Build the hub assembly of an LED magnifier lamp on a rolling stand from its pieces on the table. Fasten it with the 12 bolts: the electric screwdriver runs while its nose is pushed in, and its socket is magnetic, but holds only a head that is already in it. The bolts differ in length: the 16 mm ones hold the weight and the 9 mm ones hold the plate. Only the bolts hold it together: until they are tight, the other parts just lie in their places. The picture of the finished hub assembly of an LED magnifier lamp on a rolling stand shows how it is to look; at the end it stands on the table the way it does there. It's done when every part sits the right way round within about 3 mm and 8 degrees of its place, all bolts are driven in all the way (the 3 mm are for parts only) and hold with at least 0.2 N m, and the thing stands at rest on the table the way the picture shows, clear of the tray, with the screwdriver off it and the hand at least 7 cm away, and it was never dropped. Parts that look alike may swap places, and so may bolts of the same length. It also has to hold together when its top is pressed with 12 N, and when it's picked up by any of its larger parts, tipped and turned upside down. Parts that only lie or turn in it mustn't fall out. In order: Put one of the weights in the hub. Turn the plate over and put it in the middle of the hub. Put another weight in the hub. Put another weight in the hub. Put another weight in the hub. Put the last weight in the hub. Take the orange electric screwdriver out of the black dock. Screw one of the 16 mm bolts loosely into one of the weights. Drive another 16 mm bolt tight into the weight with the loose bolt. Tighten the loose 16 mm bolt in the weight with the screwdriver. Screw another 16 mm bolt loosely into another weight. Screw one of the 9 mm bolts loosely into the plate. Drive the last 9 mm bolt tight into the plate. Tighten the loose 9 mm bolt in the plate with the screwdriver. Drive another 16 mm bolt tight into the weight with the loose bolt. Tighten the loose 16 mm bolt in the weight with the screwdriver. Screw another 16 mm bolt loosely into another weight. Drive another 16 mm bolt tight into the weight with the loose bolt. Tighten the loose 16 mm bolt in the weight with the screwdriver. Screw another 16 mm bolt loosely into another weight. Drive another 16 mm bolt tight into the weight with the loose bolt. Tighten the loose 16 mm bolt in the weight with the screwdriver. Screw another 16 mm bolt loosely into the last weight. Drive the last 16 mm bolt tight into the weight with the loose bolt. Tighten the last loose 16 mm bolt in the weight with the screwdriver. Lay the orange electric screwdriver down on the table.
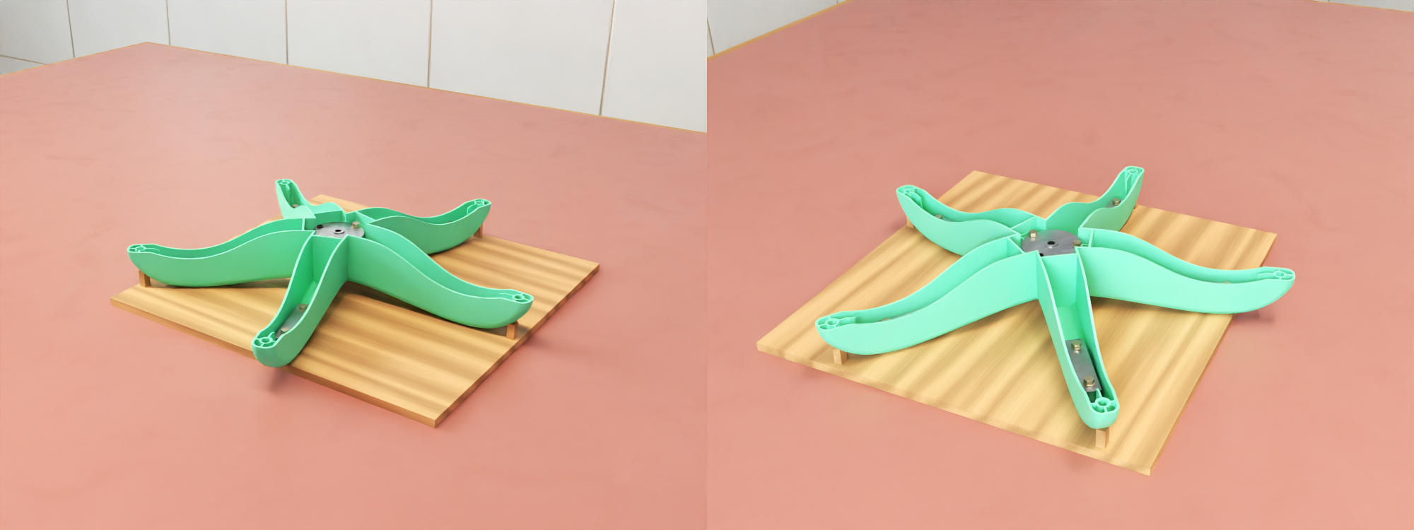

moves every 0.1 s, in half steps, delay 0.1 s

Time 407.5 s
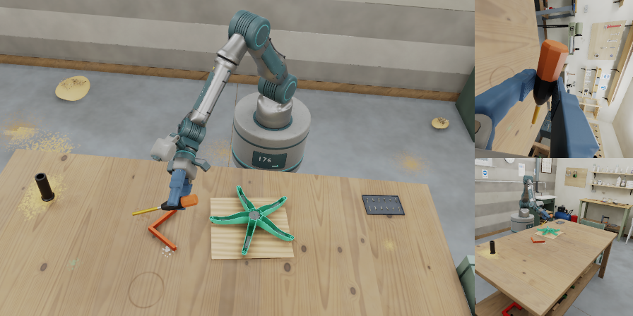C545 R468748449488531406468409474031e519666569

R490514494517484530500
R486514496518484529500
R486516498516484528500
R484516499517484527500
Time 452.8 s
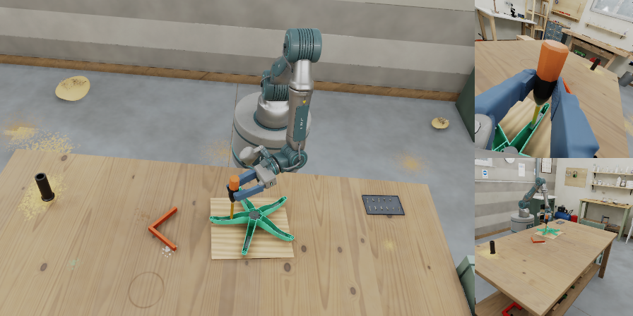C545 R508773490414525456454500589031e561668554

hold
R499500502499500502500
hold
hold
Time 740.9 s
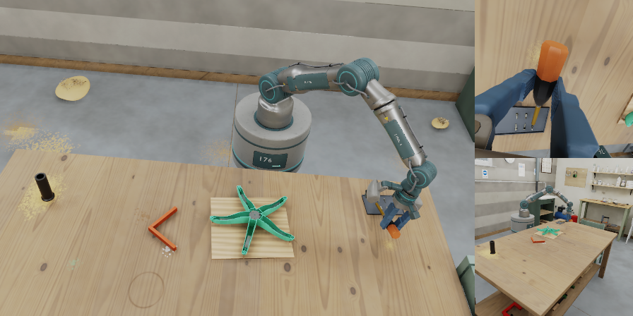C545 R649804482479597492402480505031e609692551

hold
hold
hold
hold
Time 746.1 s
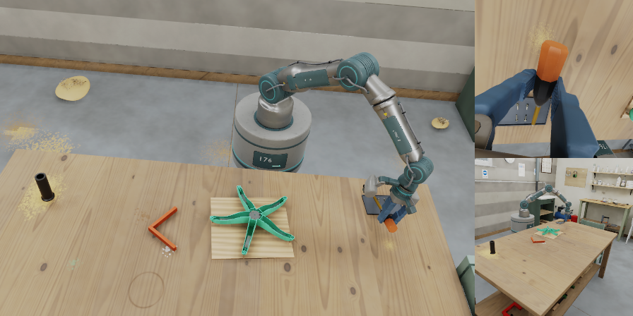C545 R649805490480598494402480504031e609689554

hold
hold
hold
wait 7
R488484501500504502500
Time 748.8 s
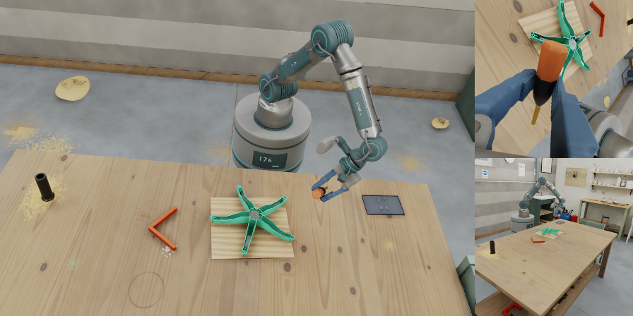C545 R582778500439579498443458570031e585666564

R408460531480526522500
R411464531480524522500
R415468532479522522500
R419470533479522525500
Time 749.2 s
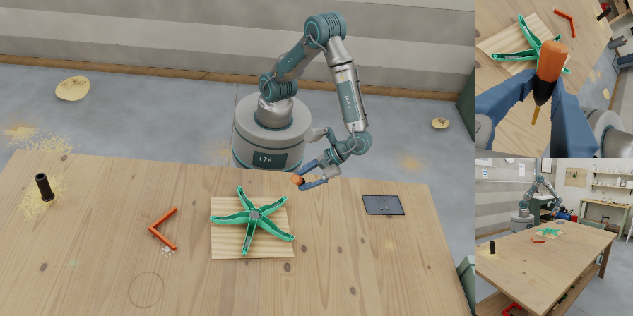C545 R564771506428569499463463585031e579662569

R419470533478522524500
R421472532478520524500
R423472532477520524500
R425476529476518525500
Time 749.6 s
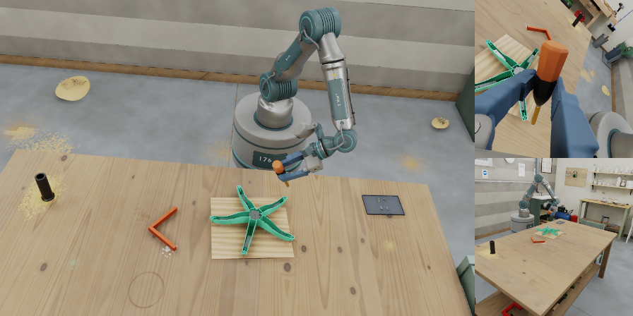C545 R549766511419558500479471593031e575660571

R428482529478516526500
R428486530479514527500
R428490529478514527500
R433496525480512526500
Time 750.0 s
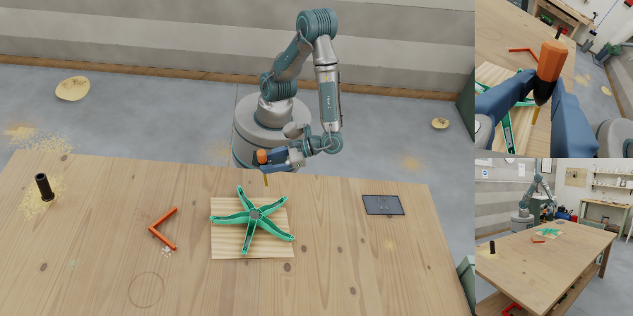C545 R532762518409541502496486599031e572659570

R440502521482510524500
R452510516486508519500
R465518510489506514500
R478524508494504510500
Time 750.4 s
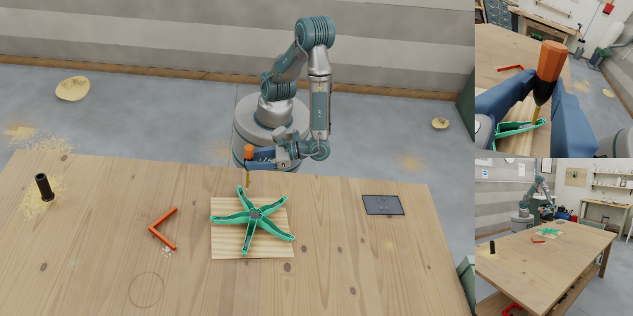C545 R521764521404527504504498600031e570663564

R488526508
R494520506
hold
hold
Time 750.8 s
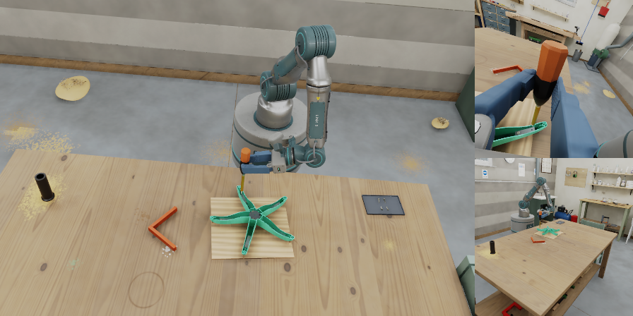C545 R519769522403524505505500600031e571667557

hold
hold
hold
hold
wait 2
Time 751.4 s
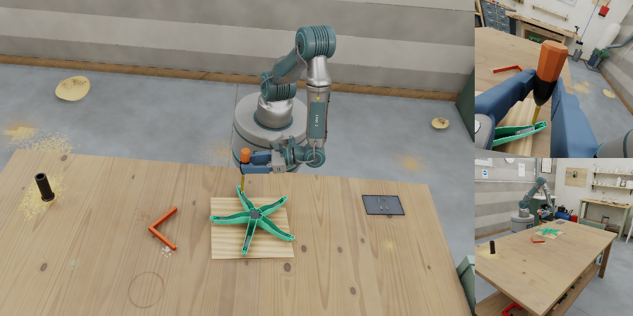C545 R519769522403524505505500600031e571667557

hold
hold
hold
hold
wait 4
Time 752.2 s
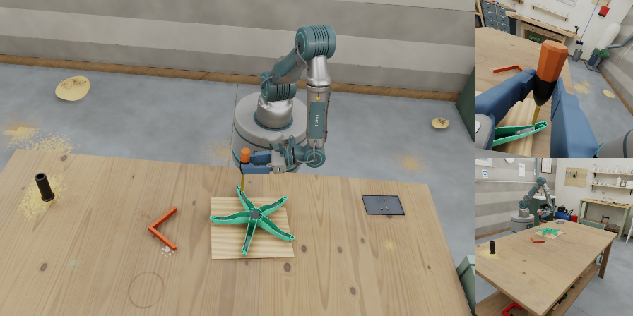C545 R519769522403524505505500600031e571667557

hold
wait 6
R500498502
R504502502
R506504502
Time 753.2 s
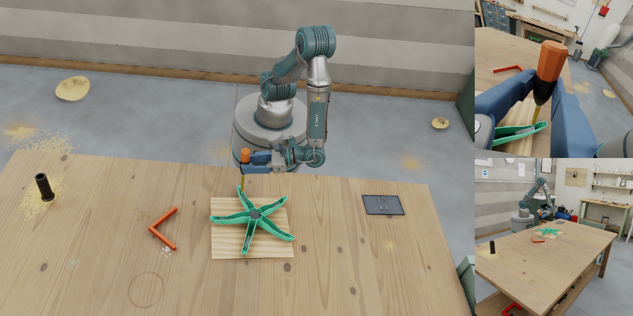C545 R519769522403524505505500600031e571667557

R506506502
R502508504
R500508504
R500504502
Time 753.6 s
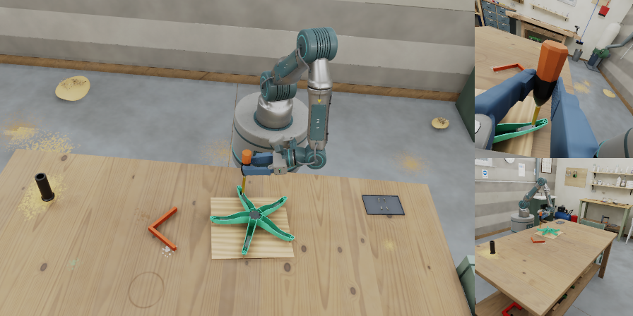C545 R520771522403524505505500600031e572668556

R500502500
hold
R498500502
R498500504
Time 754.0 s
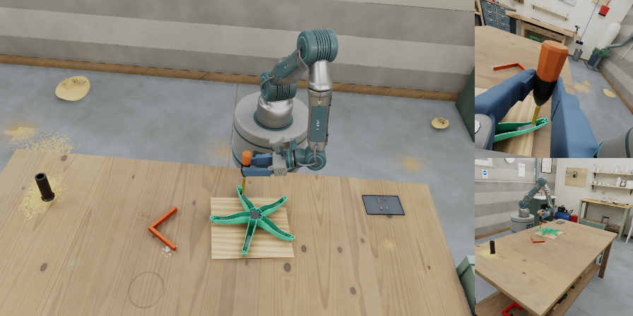C545 R520772522403524505505500600031e572669555

R498502504
hold
R500500502
hold
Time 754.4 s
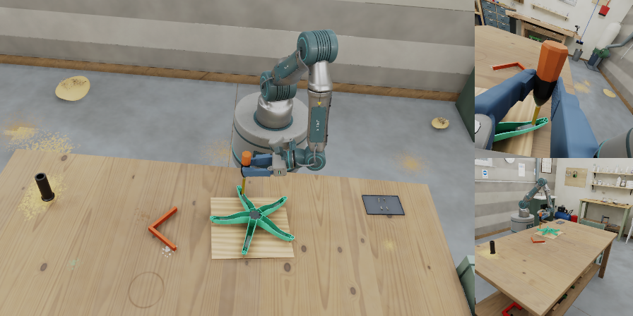C545 R520773522403524505505500600031e572669554

R500500502
hold
R498500502
R498500502
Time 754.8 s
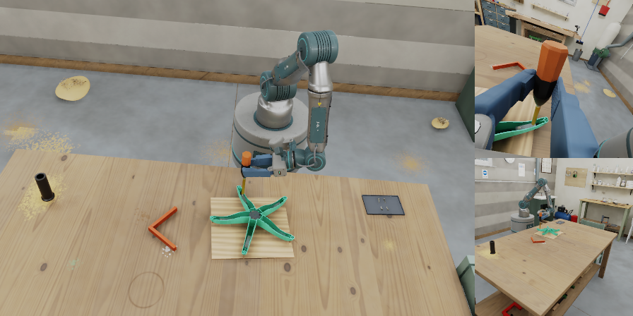C545 R520773522403524505505500600031e573670554

R498502500
R500502500
R500502502
R498502502
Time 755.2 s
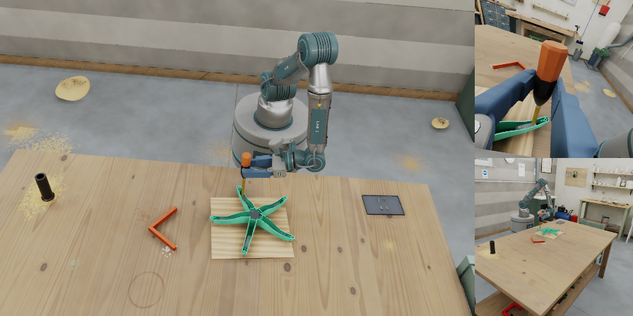C545 R520774522403524505505500600031e573670553

R498502502
hold
R500500502
hold
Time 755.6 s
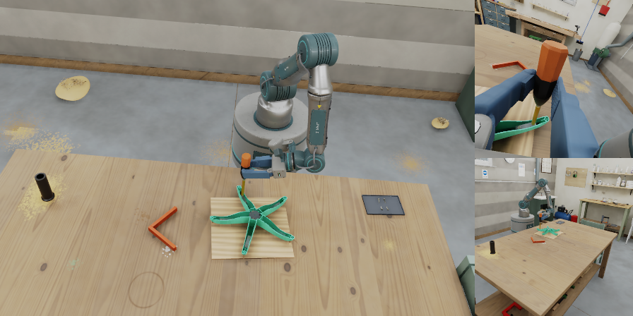C545 R520775522403524505505500600031e573671552

R500500502
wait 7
R498502502
hold
R498504502
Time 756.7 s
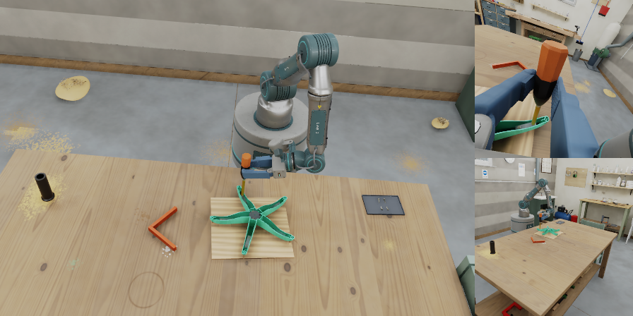C545 R520775522403524505505500600031e573671552

R498504500
hold
hold
hold
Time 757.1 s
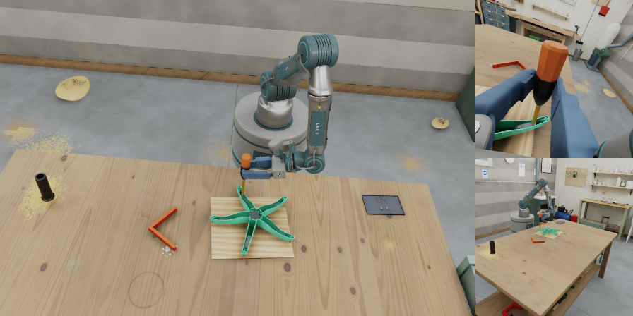C545 R520776522403524505505500600031e573672552

hold
hold
R500504502498500500500
hold
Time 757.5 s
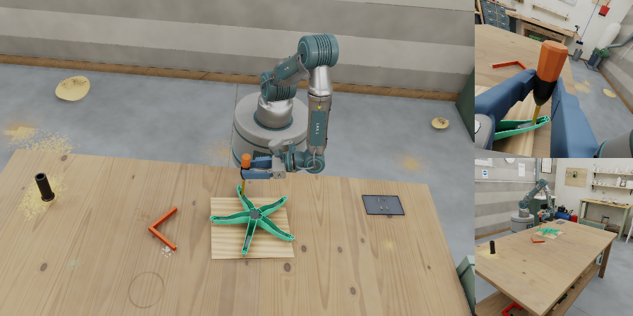C545 R520776522403524505505500600031e573672552

hold
hold
hold
hold
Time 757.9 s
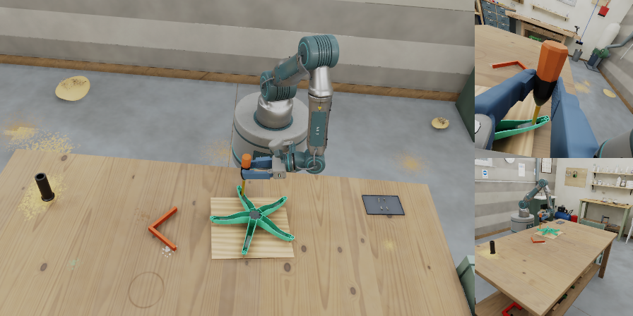C545 R520776522403524505505500600031e573672551

hold
hold
R498504502
hold
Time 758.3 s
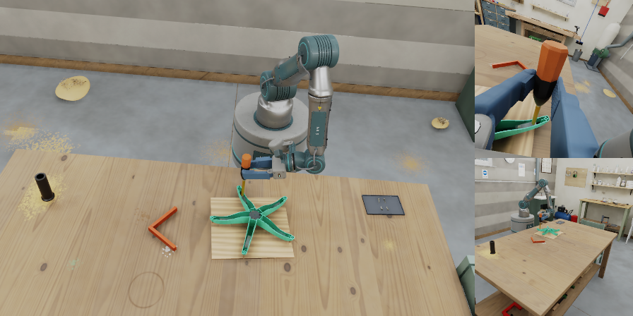C545 R520776522403524505505500600031e573672551

hold
R498502500
hold
hold
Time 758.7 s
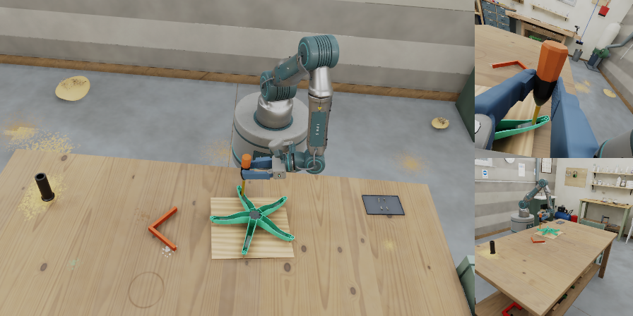C545 R520776522403524505505500600031e573672551

hold
hold
hold
R498504502
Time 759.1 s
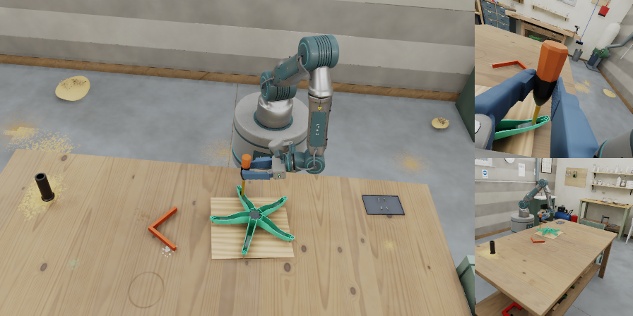C545 R520776522403524505505500600031e573672551

hold
hold
R498502500
hold
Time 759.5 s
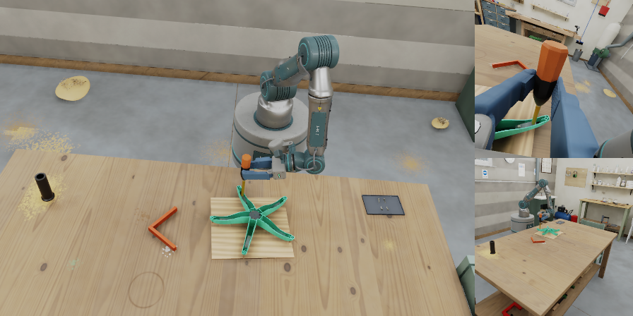C545 R520777522403524505505500600031e573672551

hold
hold
R498502502
hold
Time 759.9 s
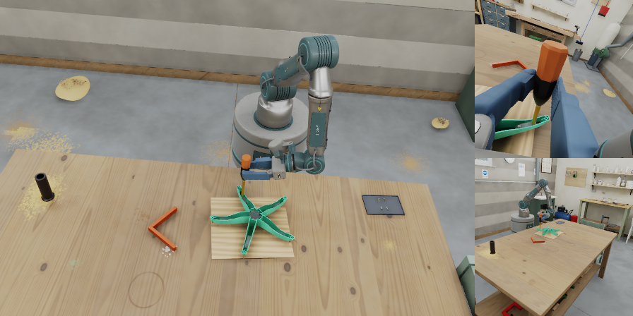C545 R520777522403524505505500600031e573672551

hold
hold
hold
R498504502
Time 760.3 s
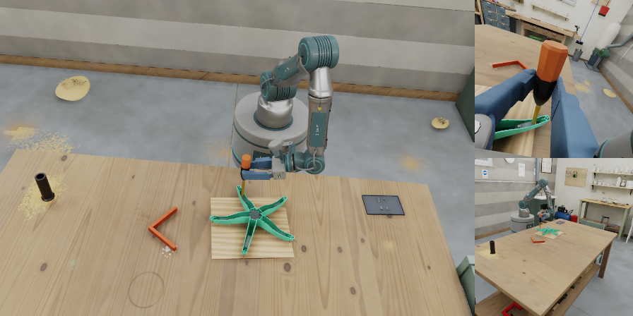C545 R520777522403524505505500600031e573672551

hold
hold
R498502500
hold
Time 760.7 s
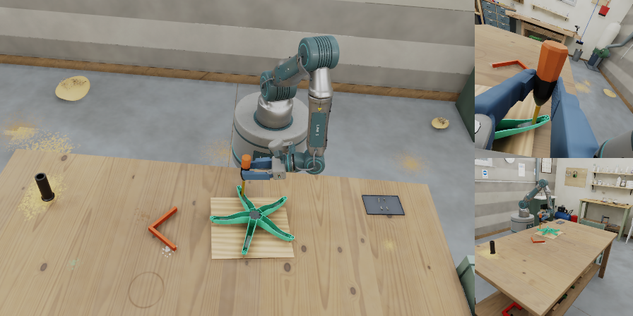C545 R520777522403524505505500600031e573673551

hold
hold
hold
hold
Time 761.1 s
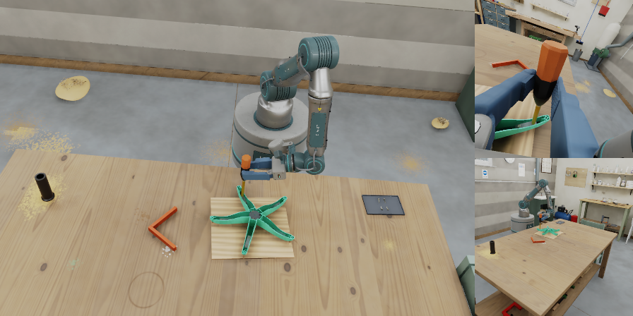C545 R520777522403524505505500600031e573673551

hold
hold
hold
hold
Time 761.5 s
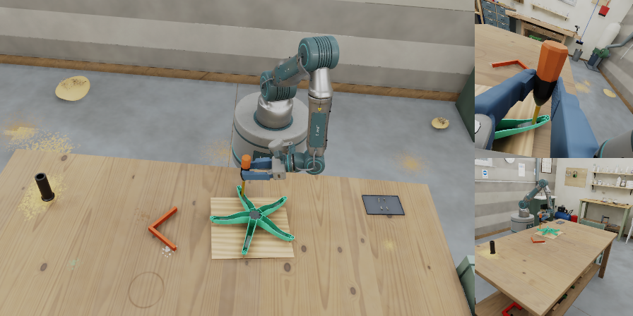C545 R520777522403524505505500600031e573673551

R498502502
hold
R498504500
hold
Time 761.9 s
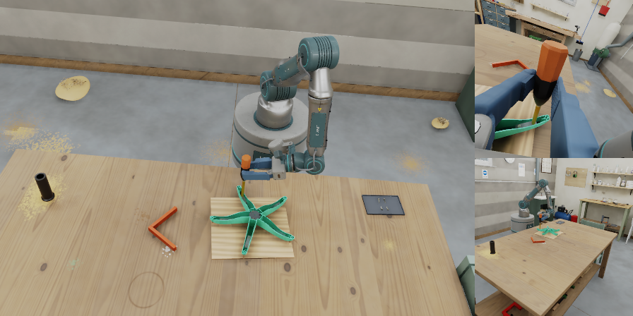C545 R520777522403524505505500600031e573673550

R498502502
hold
hold
hold
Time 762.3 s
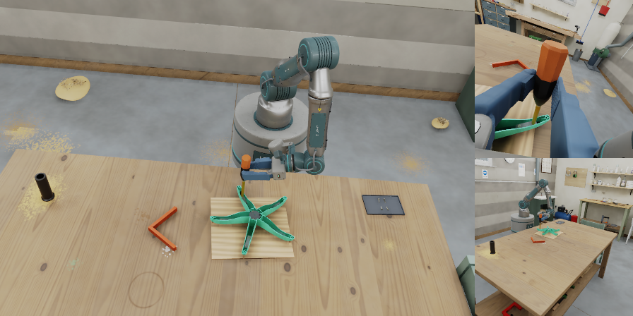C545 R520777522403524505505500600031e574673550

hold
hold
hold
hold
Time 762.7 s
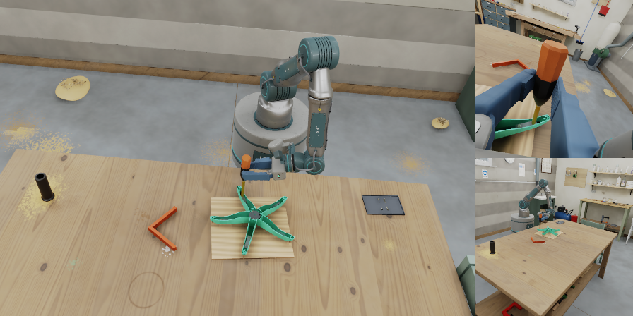C545 R520777522403524505505500600031e574673550

R498502500
hold
hold
hold
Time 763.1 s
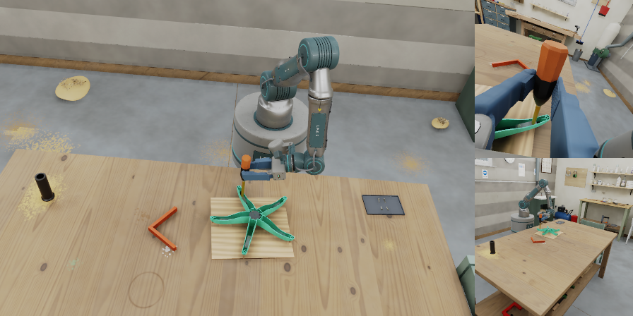C545 R520777522403524505505500600031e574673550

hold
hold
hold
R498500502
R500496502
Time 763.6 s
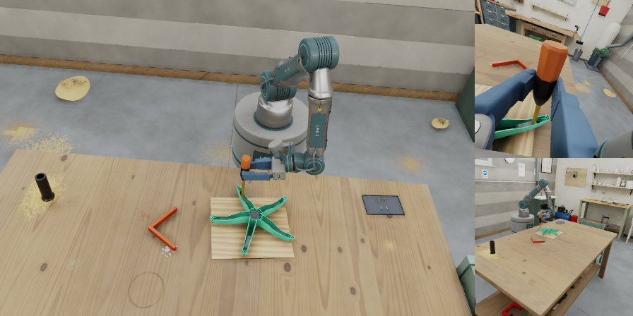C545 R520777522403524505505500600031e573673550

R500494498502500500500
R505494488510500503500
R509496478518500507500
R514498470526498510500
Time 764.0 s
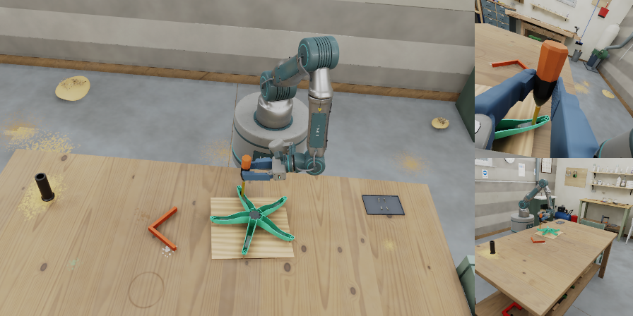C545 R520776521403523506506497600031e574673550

R514500467527498512500
R513502468527498510500
R510504469524498510500
R508504477521498507500
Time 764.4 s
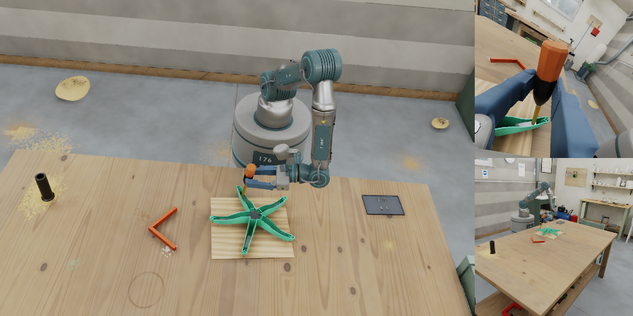C545 R523776514401513510507478597031e576681543

R506502483515498507500
R502498492508498502500
R499494497
R500484500500500500500
